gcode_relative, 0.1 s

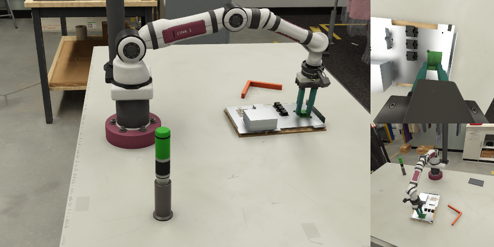R 558 60 795, -1 12 -99, 100 7 0, 25. Camera 1 -1324 1496, 11 88 -47, 99 -11 2

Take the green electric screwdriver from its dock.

G91 G1 X-0.3 Y-0.4 Z1.5
